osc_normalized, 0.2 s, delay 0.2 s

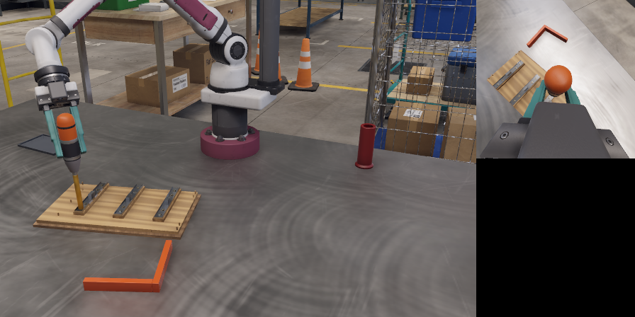R 488 -121 925, 35 47 -81, 79 -61 -2, 35. Camera 1176 582 1318, -82 -39 -41, -42 91 -1

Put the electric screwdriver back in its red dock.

[0.000, 0.000, 0.000, 0.000, 0.000, 0.000, 0.99]
